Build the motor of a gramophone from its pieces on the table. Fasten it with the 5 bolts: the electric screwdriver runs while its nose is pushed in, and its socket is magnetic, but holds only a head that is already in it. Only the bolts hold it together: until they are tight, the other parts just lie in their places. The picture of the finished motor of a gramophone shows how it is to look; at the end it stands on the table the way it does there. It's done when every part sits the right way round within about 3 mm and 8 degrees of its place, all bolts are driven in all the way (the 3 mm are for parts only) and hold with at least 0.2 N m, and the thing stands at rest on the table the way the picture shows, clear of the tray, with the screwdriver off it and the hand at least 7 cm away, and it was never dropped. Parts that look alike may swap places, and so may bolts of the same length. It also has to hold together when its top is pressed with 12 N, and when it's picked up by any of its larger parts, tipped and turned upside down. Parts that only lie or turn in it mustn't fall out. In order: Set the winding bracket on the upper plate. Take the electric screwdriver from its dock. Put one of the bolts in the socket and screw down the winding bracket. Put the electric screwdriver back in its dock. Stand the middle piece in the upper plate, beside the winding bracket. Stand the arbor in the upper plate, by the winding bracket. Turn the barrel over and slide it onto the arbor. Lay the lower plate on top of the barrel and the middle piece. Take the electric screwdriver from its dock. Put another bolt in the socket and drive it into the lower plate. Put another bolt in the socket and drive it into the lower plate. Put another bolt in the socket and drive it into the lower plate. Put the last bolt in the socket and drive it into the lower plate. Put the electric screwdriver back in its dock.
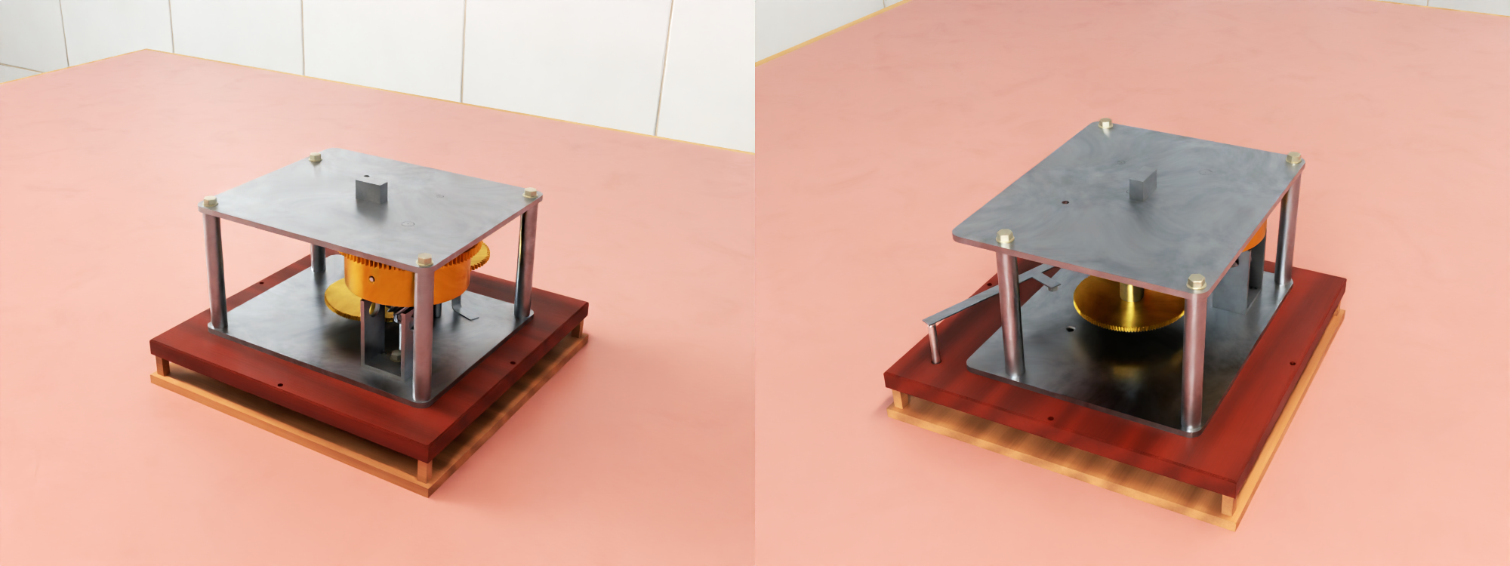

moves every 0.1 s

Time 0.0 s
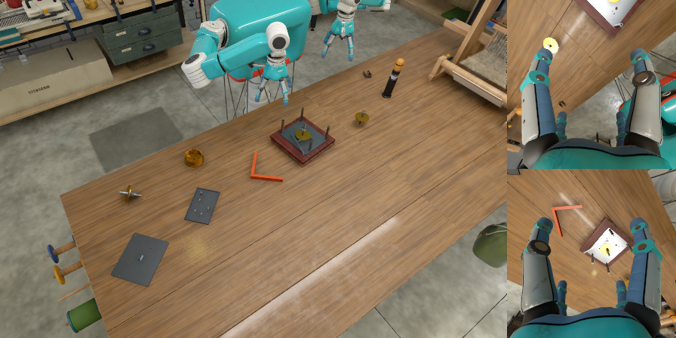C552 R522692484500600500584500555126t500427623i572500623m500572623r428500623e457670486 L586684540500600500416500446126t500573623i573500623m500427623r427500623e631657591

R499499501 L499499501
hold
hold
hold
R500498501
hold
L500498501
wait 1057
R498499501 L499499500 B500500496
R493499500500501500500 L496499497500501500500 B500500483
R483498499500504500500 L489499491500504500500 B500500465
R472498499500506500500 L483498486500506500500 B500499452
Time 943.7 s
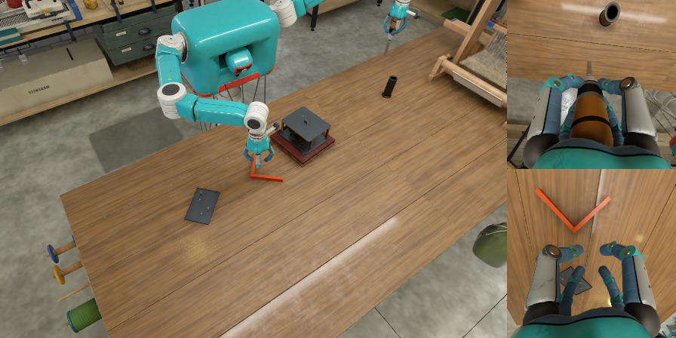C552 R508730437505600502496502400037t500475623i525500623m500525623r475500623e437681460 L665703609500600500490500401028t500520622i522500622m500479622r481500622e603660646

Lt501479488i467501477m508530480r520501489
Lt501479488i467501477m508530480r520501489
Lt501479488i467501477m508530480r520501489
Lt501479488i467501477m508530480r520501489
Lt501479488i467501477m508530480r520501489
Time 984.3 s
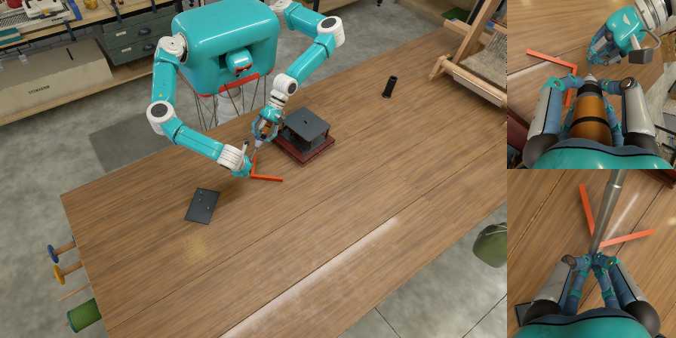C552 R496754443523588543543530415000t500495622i504500623m500506624r495500624e423700460 L510729463458575449463434434028t500520621i522500622m500478622r481500621e577668544

Lt502482490i468497480m509531479r518497491
Lt502482490i468497480m509531479r518497491
Lt502482490i468497479m509531479r518497490
Lt502482490i468497479m509531479r518497490
Lt502482490i468497479m509531479r518497490
Lt502482490i468497480m509531479r518497491
Lt502482490i468497480m509531479r518497491
Lt502482490i468497480m509531479r518497491
Lt502482490i468497479m509531479r518497490
Lt502482490i468497479m509531479r518497490
Lt502482490i468497479m509531479r518497490
Lt502482490i468497480m509531479r518496491
Lt502482490i468497480m509531479r518496491
Lt502482490i468497479m509531479r518496490
Lt502482490i468497479m509531479r518496490
Lt502482490i468497479m509531479r518496490
Lt502482491i468497480m509531479r518496491
Lt502482491i468497480m509531479r518496491
Lt502482491i468497480m509531479r518496491
R500499501t500522483i468500471m500465469r534500469 Lt502482490i468497479m509532478r518496490
Rt500515489i477500481m500474480r526500480 Lt502482490i468497479m509532478r518496490
Rt500502497i494500494m500492493r507500493 Lt502482490i468497480m509531479r518496491
Rt500494501i506500500m500505499r495500499 Lt502482490i468497480m509531479r518496491
Rt500494501i507500500m500505499r494500499 Lt502482490i468497479m509531479r518496490
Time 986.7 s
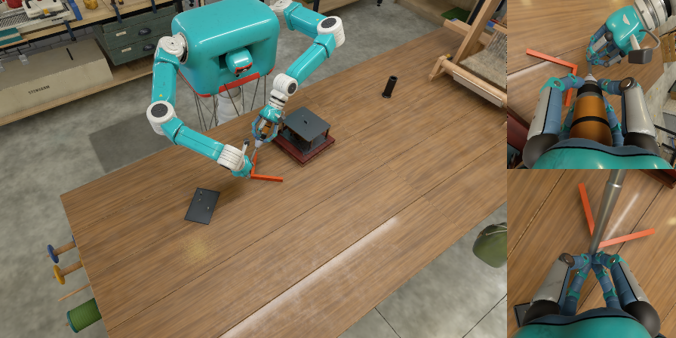C552 R496754443523588543543530415003t500492622i507500622m500509623r492500623e424700460 L510729463459575449463435434028t500520622i522500622m500478622r481500621e577668544

Rt500495501 Lt502482490i467497479m509531479r518496490
Lt502482490i467497479m509531479r518496490
Ri503500501 Lt502482490i468497479m509531479r518496490
Rt500495500i507500501m500505500r495500500 Lt502482490i468497479m509531479r518496490
R499499501t500493500i511500501m500508500r493500500 Lt502482490i468497479m509531479r518496490
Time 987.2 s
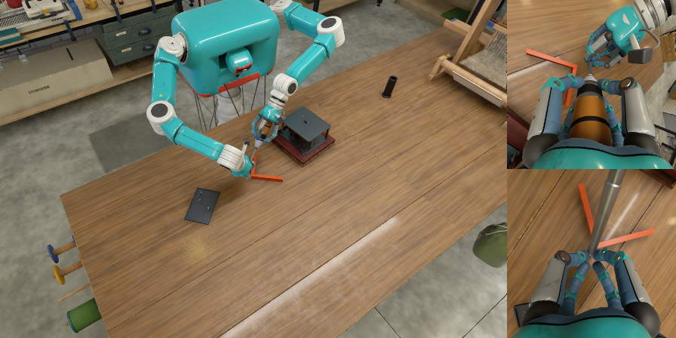C552 R496754443523588543543530415011t500488623i512500623m500512623r488500623e424700460 L510729463458575449463435434028t500520622i522500622m500478622r481500621e577668544

R497500499500501500500i511500500m500507500 L500496502t502482490i468497479m509531479r518496491
R491500493499502502500i505500500 L503490507t502482490i468497480m509532479r518496491
R483500487497505506500i500500499 L507483512500500499500t502482490i468497480m509532479r518496491
R471500483493511512500i498500500 L511475518502503494500t502482490i468497479m509531479r518496490
R462500480490516516500i498500500 L512471522504507490500t502482490i468497479m509531479r518496490
